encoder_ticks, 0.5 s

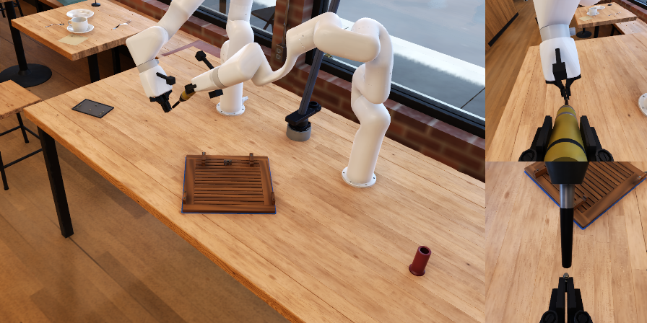R joints -36 -6 13 141 34 67 -137, 402 -354 143, -5 55 -83, 100 8 0, 2. L joints 37 8 18 116 75 26 76, 390 -205 280, 3 -82 -57, -99 4 -11, 33. Camera 1456 942 1137, -61 -52 -60, -68 73 6
1644,1979,2199,3647,2435,2805,490,2,2470,2142,2254,3364,2905,2340,2914,33

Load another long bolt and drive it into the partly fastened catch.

1650,1955,2202,3646,2439,2823,506,0,2469,2140,2254,3364,2908,2341,2911,0
